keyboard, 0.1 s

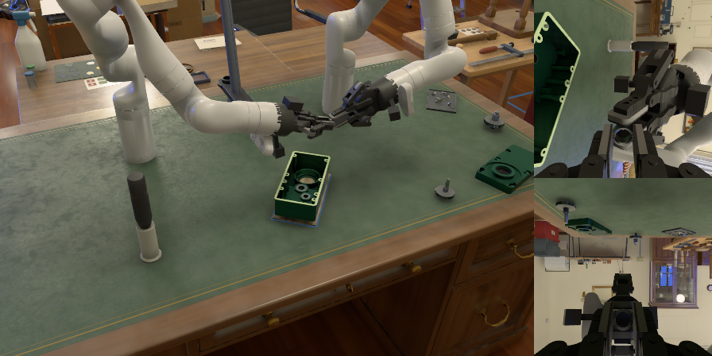R 134 617 1037, 87 30 39, -41 1 91, 16. L 179 610 1057, -87 30 -39, -28 -95 -13, 16. Camera 829, 0 60 80, 100 0 0

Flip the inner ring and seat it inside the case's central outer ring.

R> x16 L> x16
